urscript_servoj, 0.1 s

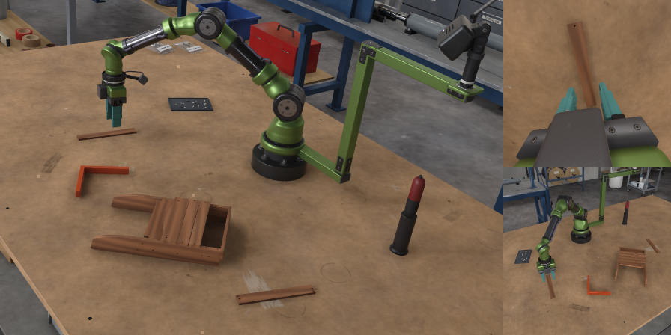R joints 49 47 -1 74 -18 69 -58, 339 -403 813, 0 -1 -100, -19 -98 1, 45. Camera 1159 1131 1696, -59 -63 -51, -77 62 11
servoj([0.8579, 0.8237, -0.0179, 1.2867, -0.3195, 1.2075, -1.0123])
rq_move(134)

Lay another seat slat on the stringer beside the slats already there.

servoj([0.8578, 0.8592, -0.0169, 1.2902, -0.3044, 1.1609, -0.9916])
rq_move(156)
